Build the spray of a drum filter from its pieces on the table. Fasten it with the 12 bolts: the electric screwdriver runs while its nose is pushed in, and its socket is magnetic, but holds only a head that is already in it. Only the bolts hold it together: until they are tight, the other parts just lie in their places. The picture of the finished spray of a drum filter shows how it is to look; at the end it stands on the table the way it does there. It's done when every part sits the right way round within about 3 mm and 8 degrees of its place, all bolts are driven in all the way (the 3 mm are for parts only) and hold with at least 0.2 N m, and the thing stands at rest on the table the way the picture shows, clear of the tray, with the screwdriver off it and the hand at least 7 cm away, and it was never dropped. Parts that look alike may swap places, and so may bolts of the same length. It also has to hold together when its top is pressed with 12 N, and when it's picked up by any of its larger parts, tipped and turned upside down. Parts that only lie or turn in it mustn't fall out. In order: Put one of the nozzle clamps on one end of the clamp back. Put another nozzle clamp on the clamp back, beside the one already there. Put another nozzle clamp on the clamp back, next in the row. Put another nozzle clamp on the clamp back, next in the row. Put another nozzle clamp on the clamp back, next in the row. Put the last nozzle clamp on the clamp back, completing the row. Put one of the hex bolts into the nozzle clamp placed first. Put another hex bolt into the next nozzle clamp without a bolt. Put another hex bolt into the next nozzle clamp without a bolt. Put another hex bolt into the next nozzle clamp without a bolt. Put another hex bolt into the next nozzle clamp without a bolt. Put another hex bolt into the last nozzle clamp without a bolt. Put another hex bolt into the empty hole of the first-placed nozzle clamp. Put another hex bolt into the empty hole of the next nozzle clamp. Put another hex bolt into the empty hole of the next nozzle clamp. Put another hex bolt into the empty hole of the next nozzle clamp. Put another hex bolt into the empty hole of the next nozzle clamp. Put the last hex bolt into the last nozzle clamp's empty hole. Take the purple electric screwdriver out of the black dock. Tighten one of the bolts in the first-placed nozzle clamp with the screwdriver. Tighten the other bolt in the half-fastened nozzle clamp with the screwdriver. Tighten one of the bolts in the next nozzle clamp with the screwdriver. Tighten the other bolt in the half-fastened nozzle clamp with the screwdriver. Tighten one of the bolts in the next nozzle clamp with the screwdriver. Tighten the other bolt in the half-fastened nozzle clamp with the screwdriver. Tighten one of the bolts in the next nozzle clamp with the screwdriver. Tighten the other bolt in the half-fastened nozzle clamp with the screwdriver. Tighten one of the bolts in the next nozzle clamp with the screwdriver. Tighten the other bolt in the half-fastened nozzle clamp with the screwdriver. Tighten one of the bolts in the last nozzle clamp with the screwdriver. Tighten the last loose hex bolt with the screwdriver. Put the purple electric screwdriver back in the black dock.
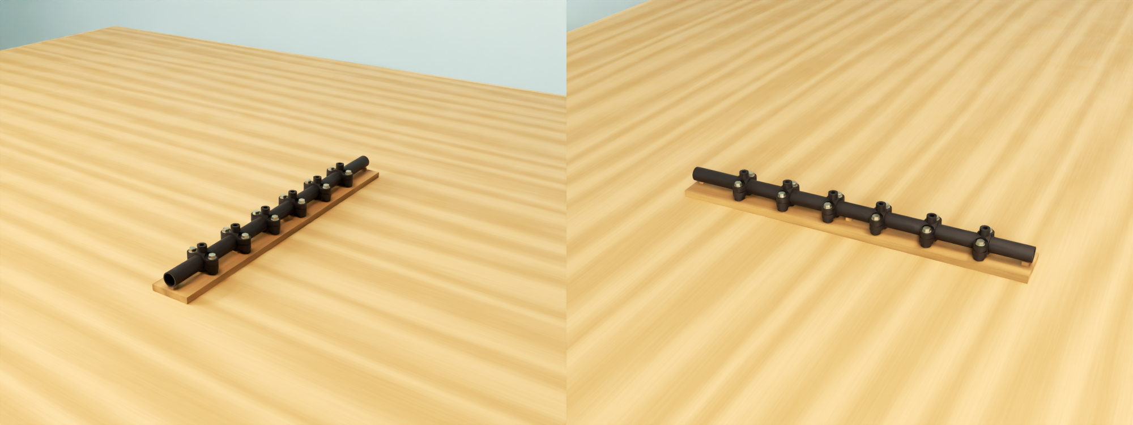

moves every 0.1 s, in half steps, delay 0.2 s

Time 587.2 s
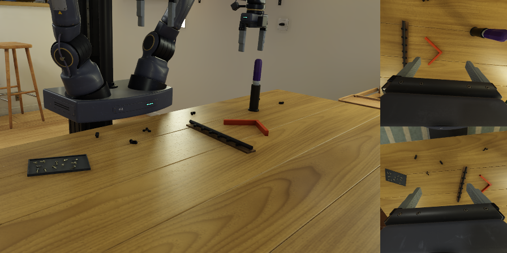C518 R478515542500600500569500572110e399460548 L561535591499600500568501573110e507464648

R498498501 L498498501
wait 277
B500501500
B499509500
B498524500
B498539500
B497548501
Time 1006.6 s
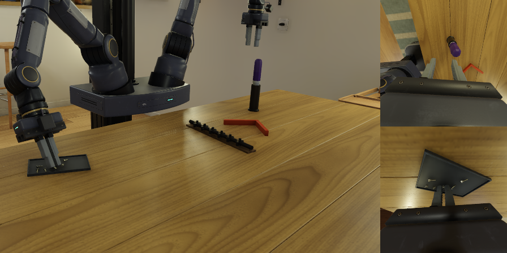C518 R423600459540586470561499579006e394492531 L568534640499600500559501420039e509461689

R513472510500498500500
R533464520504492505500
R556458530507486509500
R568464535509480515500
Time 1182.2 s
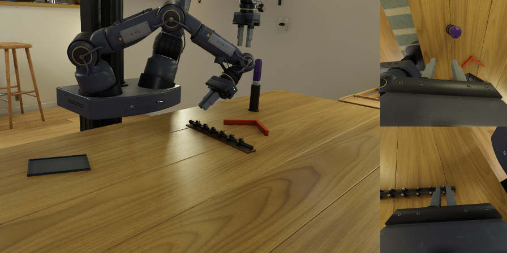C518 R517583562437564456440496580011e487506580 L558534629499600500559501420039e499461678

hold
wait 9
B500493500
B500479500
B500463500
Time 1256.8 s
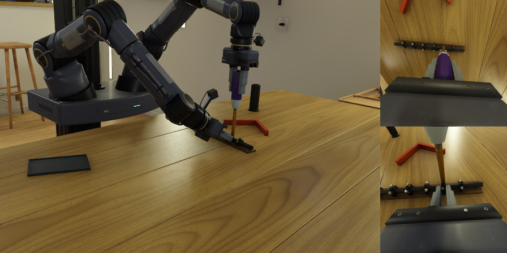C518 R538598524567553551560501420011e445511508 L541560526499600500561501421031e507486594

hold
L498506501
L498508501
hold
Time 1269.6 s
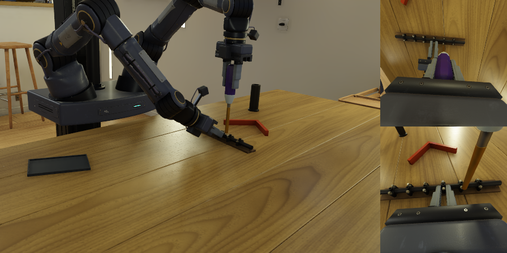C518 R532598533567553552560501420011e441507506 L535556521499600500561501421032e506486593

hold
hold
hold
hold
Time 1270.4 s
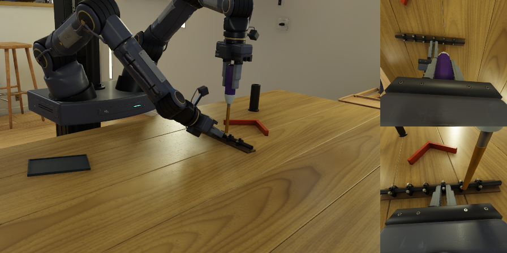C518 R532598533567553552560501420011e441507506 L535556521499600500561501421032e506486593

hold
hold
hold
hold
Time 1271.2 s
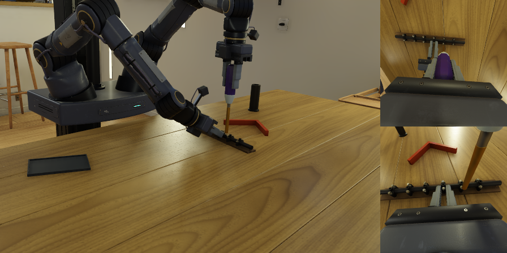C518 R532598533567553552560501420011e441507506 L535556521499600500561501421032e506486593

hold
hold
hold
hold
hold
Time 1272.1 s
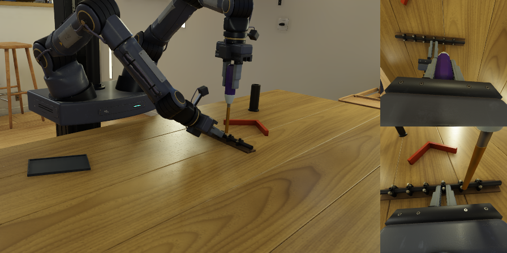C518 R532598533567553552560501420011e441507506 L535556521499600500561501421032e506486593

L504500512
L503504510
L501506507
L500502503
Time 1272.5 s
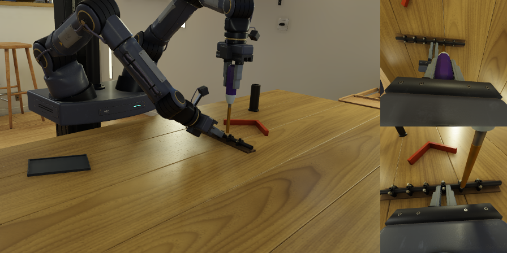C518 R532598533567553552560501420011e441507506 L536557523499600500561500421032e507485595

hold
hold
hold
hold
hold
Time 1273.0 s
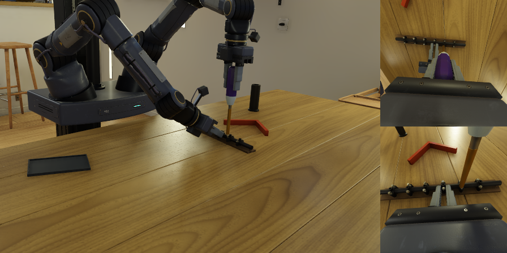C518 R532598533567553552560501420011e441507506 L537557523499600500561501421032e507485595

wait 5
L498498501
L500498500
hold
hold
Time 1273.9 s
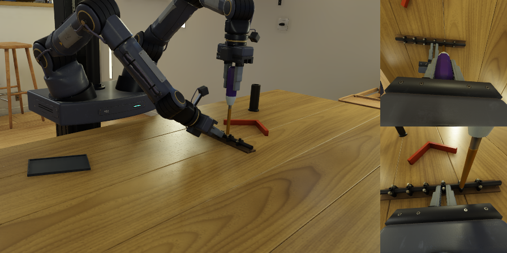C518 R532598533567553552560501420011e441507506 L537558523499600500561501421032e507485595

hold
hold
hold
hold
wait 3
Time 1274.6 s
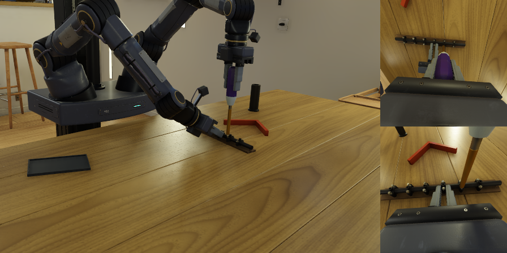C518 R532598533567553552560501420011e441507506 L537558523499600500561501421032e507485595

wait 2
L498498501
L498502501
L498506501
L500508503
L498510501
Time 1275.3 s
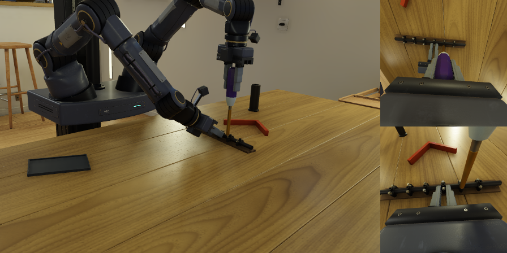C518 R532598533567553551560501420011e441507506 L537558523499600500561500421032e507486594

hold
hold
hold
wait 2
L498506501
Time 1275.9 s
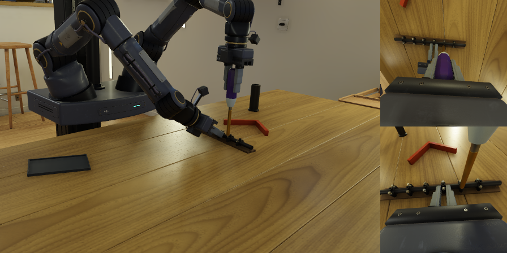C518 R532598533567553551560501420011e441507506 L537559523499600500561501421032e507486594

L500506500
hold
hold
L498506501
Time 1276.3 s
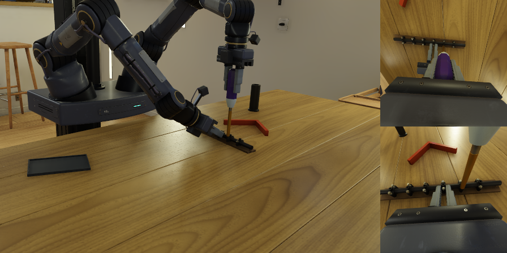C518 R532598533567553551560501420011e441507506 L537559523499600500561501421032e507486594

hold
hold
hold
L498506501
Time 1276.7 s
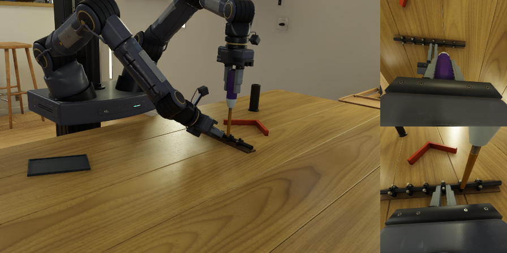C518 R532598533567553551560501420011e441507506 L537559523499600500561501421032e507486594

hold
hold
L500506503
hold
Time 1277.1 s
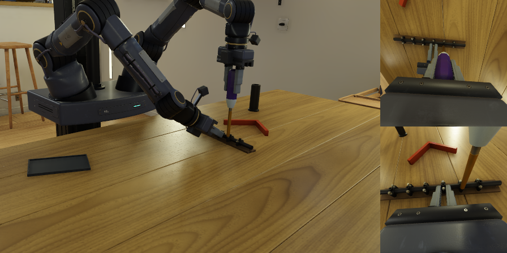C518 R532598533567553551560501420011e441507506 L537560523499600500561501421032e507486594

hold
hold
L498506501
hold
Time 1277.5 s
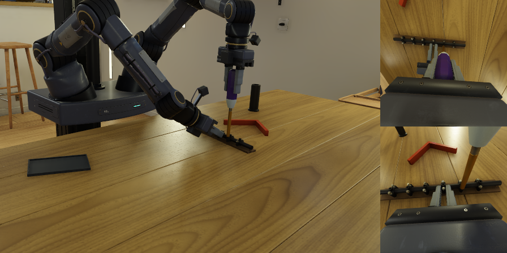C518 R532598533567553551560501420011e441507506 L537560523499600500561501421032e507487594

hold
hold
L498506501
hold
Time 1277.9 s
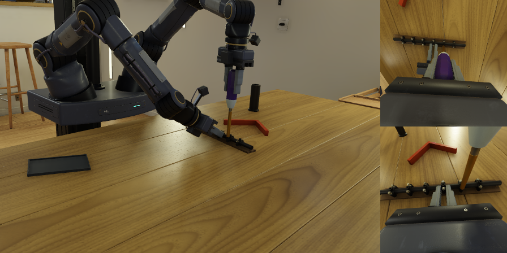C518 R532598533567553551560501420011e441507506 L537560523499600500561501421032e507487594

hold
hold
L498506501
hold
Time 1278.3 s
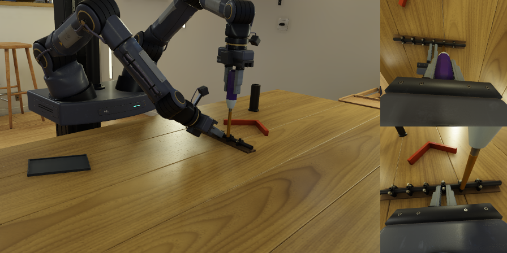C518 R532598533567553551560501420011e441507506 L537560523499600500561501421032e507487594

hold
hold
L500506503
hold
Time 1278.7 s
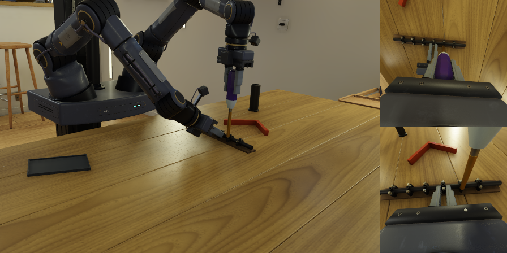C518 R532598533567553551560501420011e441507506 L537560523499600500561501421032e507487594

L498506501
hold
hold
hold
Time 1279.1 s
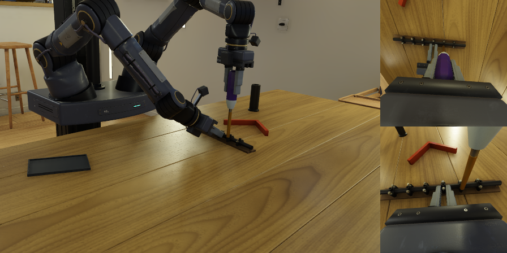C518 R532598533567553551560501420011e441507506 L537560523499600500561501421032e507487594

hold
L500506503
hold
L498506501
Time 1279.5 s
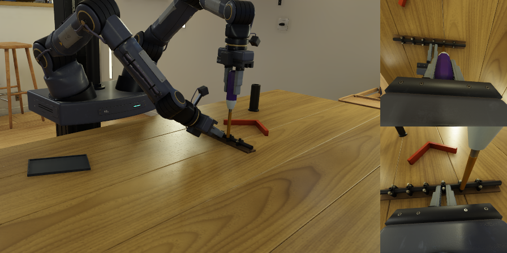C518 R532598533567553551560501420011e441507506 L537560523499600500561501421032e507487594

hold
L498506501
hold
hold
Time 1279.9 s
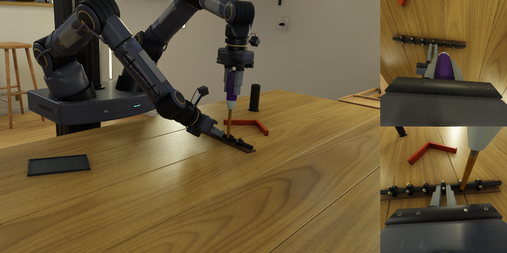C518 R532598533567553551560501420011e441507506 L537561523499600500561501421032e507487594

hold
hold
hold
hold
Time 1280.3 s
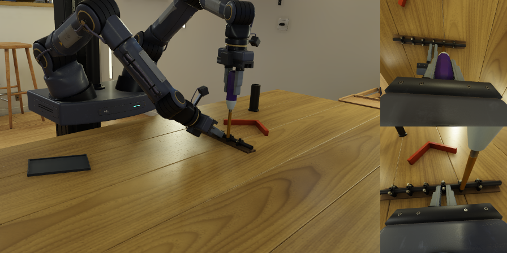C518 R532598533567553551560501420011e441507506 L537561523499600500561501421032e507487594

hold
hold
hold
hold
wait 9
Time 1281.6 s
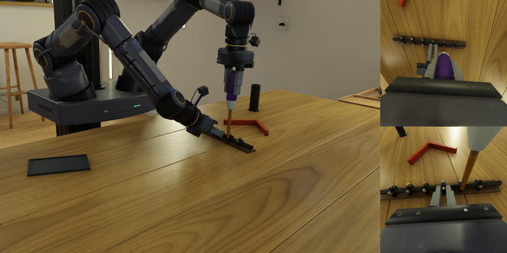C518 R532598533567553551560501420011e441507506 L537561523499600500561501421032e507487594

hold
hold
hold
hold
hold
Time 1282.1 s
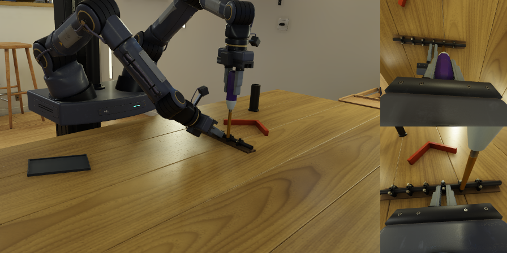C518 R532598533567553551560501420011e441507506 L537561523499600500561501421031e507487594

hold
hold
hold
hold
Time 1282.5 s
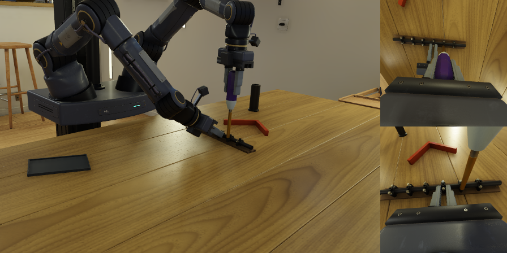C518 R532598533567553551560501420011e441507506 L537561523499600500561501421031e507487594

hold
hold
hold
hold
hold
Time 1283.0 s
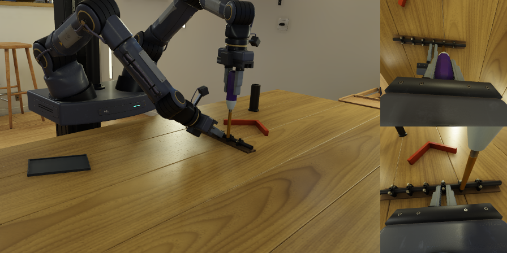C518 R532598533567553551560501420011e441507506 L537561523499600500561501421031e507487594

hold
hold
hold
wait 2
L497504502
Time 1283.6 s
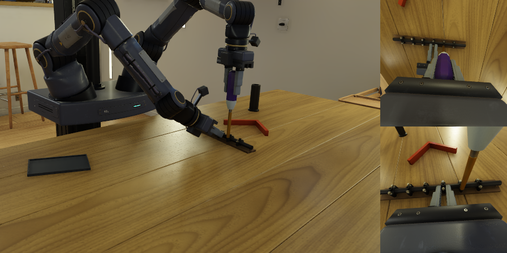C518 R532598533567553551560501420011e441507506 L537561523499600500561501421031e507487594

L497500502
L497494502
L498488501
L498482501
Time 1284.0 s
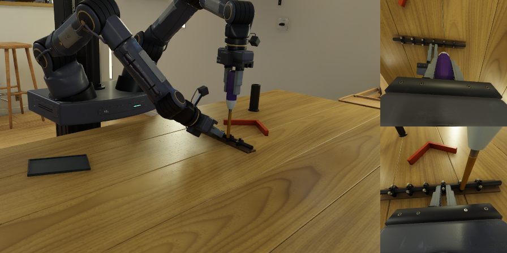C518 R532598533567553551560501420011e441507506 L537560523499600500561500421031e507486594

L497476502
L493476513
L489480529
L485484542
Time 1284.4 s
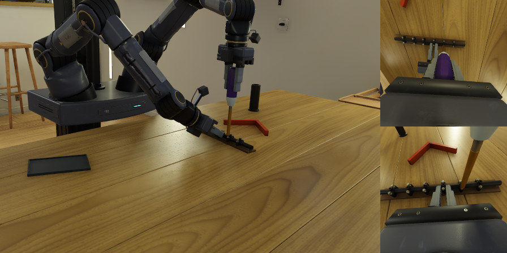C518 R532598533567553552560501420011e441507506 L537557523499600500561501421031e507485595

L480488549
L482496539
L490504520
L498504507
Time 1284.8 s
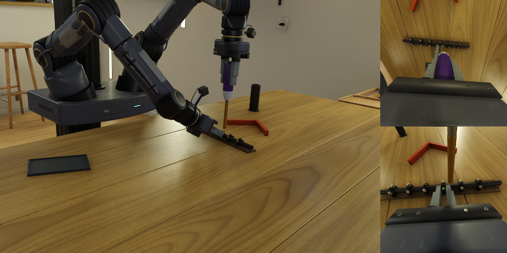C518 R532598533567553551560501420011e441507506 L533555532499600500561500421031e505478604

L500500503
hold
hold
hold
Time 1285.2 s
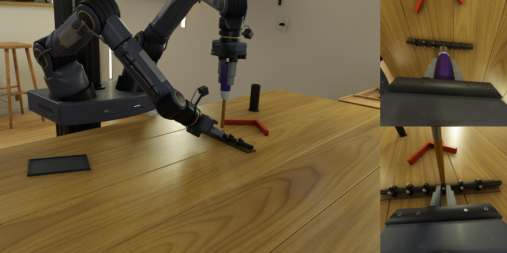C518 R532598533567553552560501420011e441507506 L533556533499600500561501421031e505478604

hold
hold
hold
hold
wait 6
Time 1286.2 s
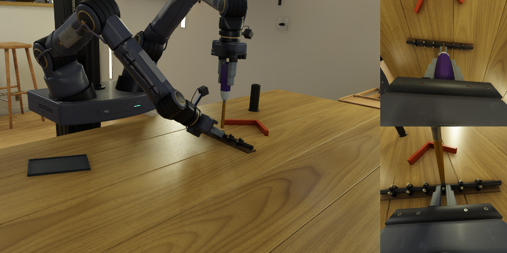C518 R532598533567553552560501420011e441507506 L533556533499600500561501421031e505478604

hold
hold
hold
hold
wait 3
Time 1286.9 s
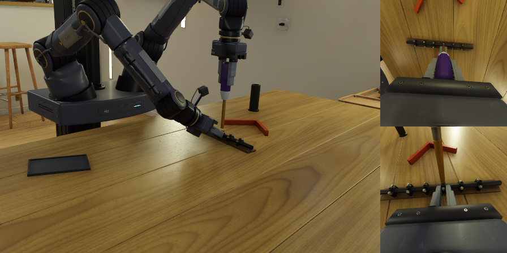C518 R532598533567553552560501420011e441507506 L533556533499600500561501421031e505478604

hold
hold
hold
hold
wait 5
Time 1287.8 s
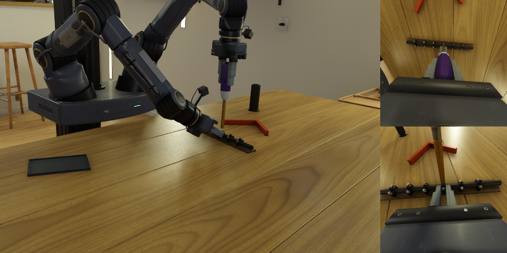C518 R532598533567553552560501420011e441507506 L533556533499600500561501421031e505478604

hold
hold
hold
hold
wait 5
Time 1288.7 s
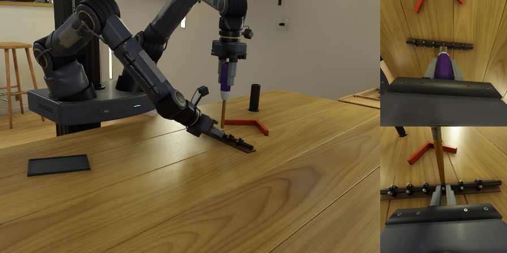C518 R532598533567553552560501420011e441507506 L533556533499600500561501421031e505478604

hold
hold
hold
hold
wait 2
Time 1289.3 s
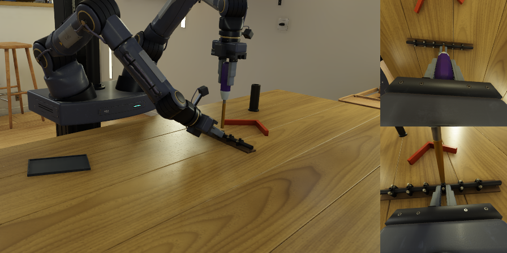C518 R532598533567553552560501420011e441507506 L533556533499600500561501421031e505478604

hold
hold
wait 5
L502498503
L505500506
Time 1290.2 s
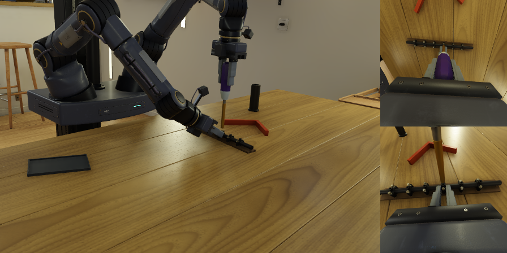C518 R532598533567553552560501420011e441507506 L533556533499600500561501421031e505478604

L506502508
L506502508
L502504506
L500504503
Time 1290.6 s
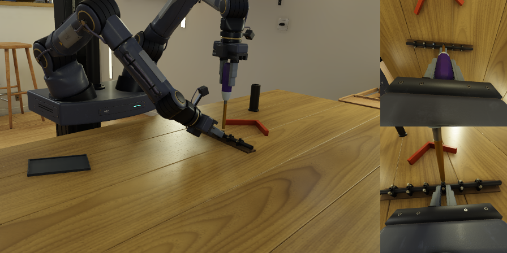C518 R532598533567553552560501420011e441507506 L534557535499600500561501421031e506478605

hold
hold
hold
hold
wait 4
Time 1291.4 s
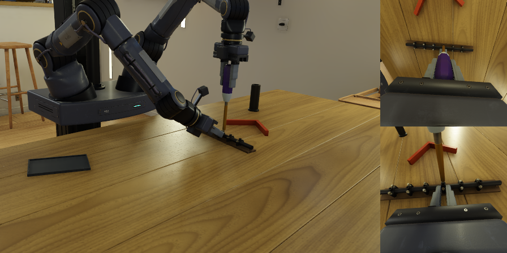C518 R532598533567553552560501420011e441507506 L535558535499600500561501421031e506478605

hold
L497500502
L497504502
L498506501
L498508501
L498510501
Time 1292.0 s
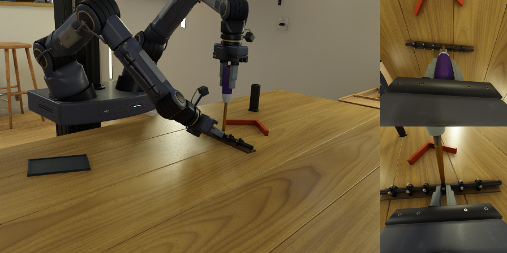C518 R532598533567553551560501420011e441507506 L534558535499600500561500421031e506478605

hold
hold
hold
hold
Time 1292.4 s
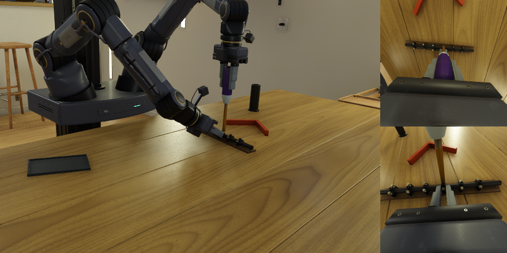C518 R532598533567553551560501420011e441507506 L534559535499600500561500421031e506479605

L498506501
hold
L500506500
hold
hold
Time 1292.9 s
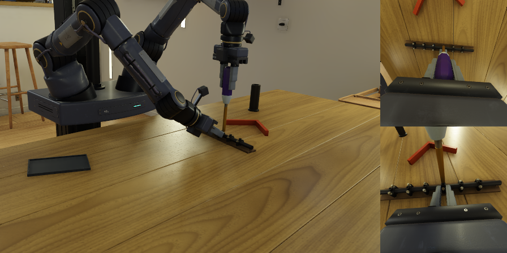C518 R532598533567553551560501420011e441507506 L534559535499600500561501421031e506479604

hold
L498506501
hold
hold
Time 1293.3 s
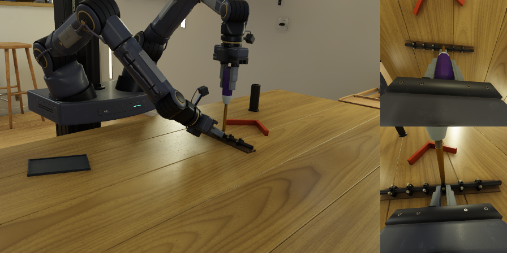C518 R532598533567553551560501420011e441507506 L535560535499600500561501421031e507479604

L500506503
hold
L498506501
L498506501
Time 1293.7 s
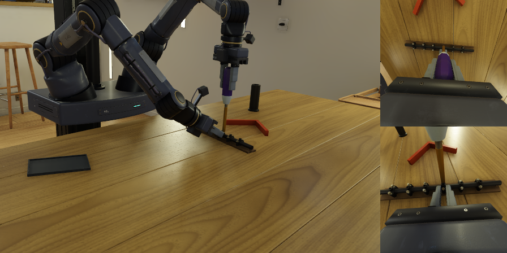C518 R532598533567553551560501420011e441507506 L535560535499600500561501421031e507479604

hold
hold
L498506501
L498508501
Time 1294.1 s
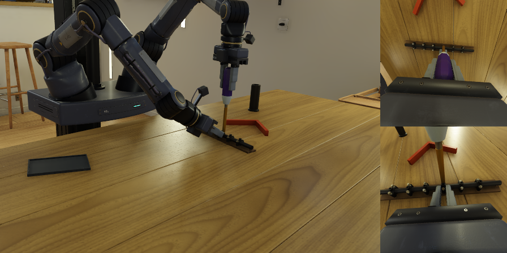C518 R532598533567553551560501420011e441507506 L535560535499600500561501421031e507479604

hold
hold
hold
hold
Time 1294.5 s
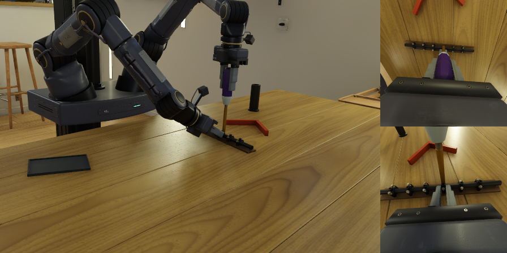C518 R532598533567553551560501420011e441507506 L535560535499600500561501421031e507479604

hold
hold
L498508501
hold
